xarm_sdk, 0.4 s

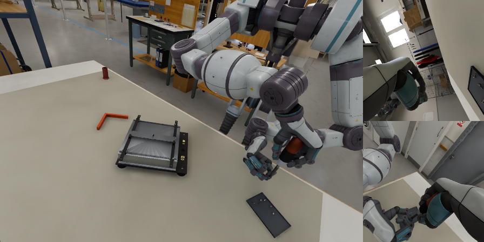R 542 252 273, 0 1 -100, -31 95 0, 22, tips 21 34 153, 33 76 154, 10 77 154. L 546 255 163, 49 86 -15, -86 45 -22, 0, tips 24 -50 133, 28 -65 135, 9 -55 81. Base. Camera 1074 167 652, -68 -42 -60, -61 78 15
right.set_servo_cartesian([542.5, 251.7, 272.9, 179.7, 0.2, -162.0])
right.set_gripper_position(158)
right.move_thumb(21.0, 33.8, 153.0)
right.move_index(33.1, 75.9, 154.0)
right.move_middle(9.8, 76.8, 154.3)
left.set_servo_cartesian([546.1, 254.9, 162.8, -124.1, 74.6, -62.7])
left.set_gripper_position(0)
left.move_thumb(24.0, -49.7, 133.1)
left.move_index(27.8, -65.1, 135.0)
left.move_middle(9.1, -54.8, 81.1)
base.move(0.0, 0.0, 0.0)

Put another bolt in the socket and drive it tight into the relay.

right.set_servo_cartesian([542.5, 251.7, 271.9, 179.7, 0.2, -162.0])
right.set_gripper_position(51)
right.move_thumb(22.4, 59.0, 145.0)
right.move_index(31.1, 65.8, 150.8)
right.move_middle(8.5, 64.2, 148.5)
left.set_servo_cartesian([546.0, 254.8, 163.3, -124.0, 74.6, -62.6])
left.move_thumb(24.6, -52.1, 131.6)
left.move_index(27.8, -62.7, 133.7)
left.move_middle(9.1, -54.9, 81.1)
base.move(0.1, -0.1, 0.0)
